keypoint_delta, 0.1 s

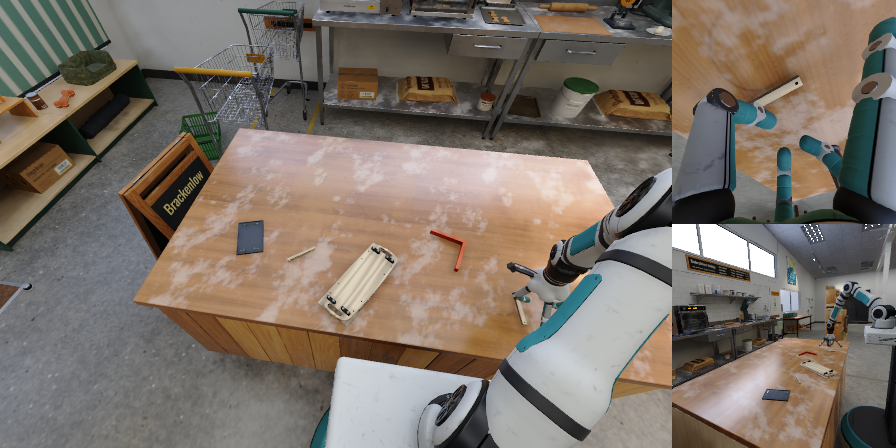R 610 846 376, 18 98 0, 98 -18 2, 38, tips 0 -27 133, 112 -37 129, 16 22 133, -16 22 133, -112 -37 129. Base. Camera 900, 0 78 62, 100 0 0

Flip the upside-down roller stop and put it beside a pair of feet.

R493498505474496500460512501t500503500i500500500m498497500r503496500l499500500 B500500500
